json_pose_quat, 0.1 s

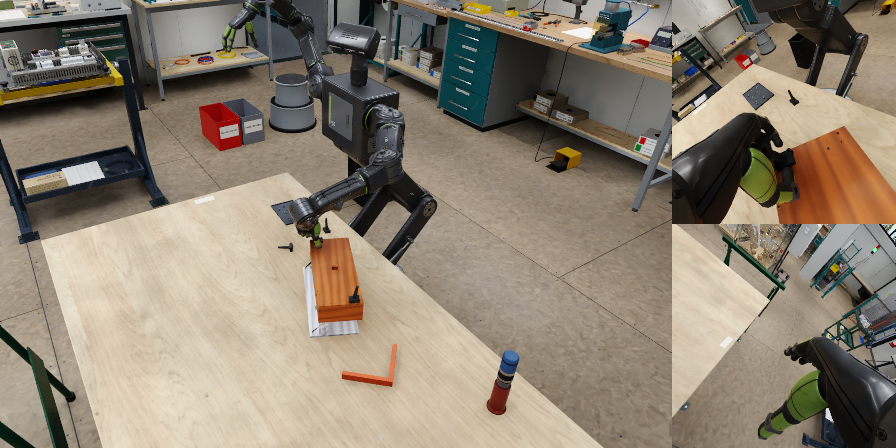R 308 -382 521, 0 0 -100, 100 0 0, 96, tips 15 -12 123, 21 106 124, 4 106 125, -13 107 122, -28 104 102. L 430 388 114, -21 9 -97, 38 92 0, 19, tips 17 -23 106, 17 -70 108, 6 -43 74, -9 -40 66, -21 -40 60. Base. Camera 1130 1549 1103, -46 -69 -56, -84 54 2
{"right": {"position": [0.308, -0.382, 0.521], "rotation": [0.001, -0.707, -0.707, 0.000], "gripper": 0.096, "thumb": [0.015, -0.012, 0.123], "index": [0.021, 0.106, 0.124], "middle": [0.004, 0.106, 0.125], "ring": [-0.013, 0.107, 0.122], "little": [-0.028, 0.104, 0.102]}, "left": {"position": [0.430, 0.388, 0.114], "rotation": [0.115, -0.194, -0.974, -0.024], "gripper": 0.019, "thumb": [0.017, -0.023, 0.106], "index": [0.017, -0.070, 0.108], "middle": [0.006, -0.043, 0.074], "ring": [-0.009, -0.040, 0.066], "little": [-0.021, -0.040, 0.060]}, "base": [0.000, 0.000, 0.000]}

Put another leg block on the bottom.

{"right": {"position": [0.308, -0.382, 0.522]}, "left": {"position": [0.431, 0.388, 0.116], "rotation": [0.115, -0.195, -0.974, -0.023], "gripper": 0.018, "index": [0.017, -0.071, 0.108], "middle": [0.006, -0.043, 0.075], "ring": [-0.010, -0.040, 0.066]}}
